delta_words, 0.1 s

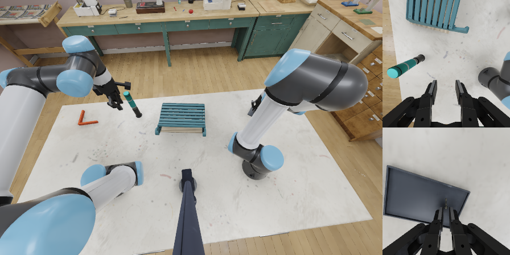R 490 813 626, -7 100 2, -96 -7 26, 11. L -359 518 436, 0 100 0, 21 0 -98, 36. Camera 847, 0 87 50, 100 0 0

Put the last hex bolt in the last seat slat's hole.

R down 5 tipaway 0 L right 0
